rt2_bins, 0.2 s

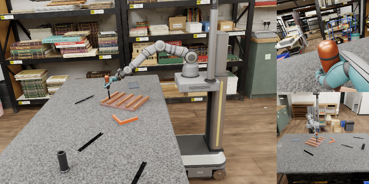R 734 205 162, 43 73 -54, 87 -49 2, 0, tips 13 31 101, 17 38 104, 3 35 101. Base. Camera 423 1842 743, 4 -93 -36, -100 -2 -6

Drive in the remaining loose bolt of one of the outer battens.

0 119 111 132 128 127 128 255 128 128 128 128 128 128 128 128 128 128 128 128
